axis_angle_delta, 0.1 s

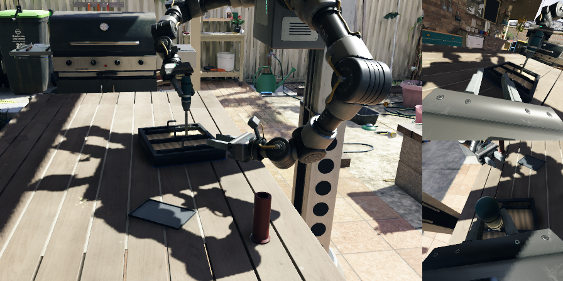R 396 38 209, -36 68 -64, 89 46 0, 36. L 312 323 131, 81 -58 -2, -58 -81 1, 40. Base. Camera 407 1458 543, -7 -94 -34, -100 7 2

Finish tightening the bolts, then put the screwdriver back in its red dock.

right position: 0.0 -0.1 0.5; rotation: -0.07 0.23 -0.97 0.5; gripper: 2.6
left position: 0.1 0.0 0.0
base: 0.0 0.0 0.0
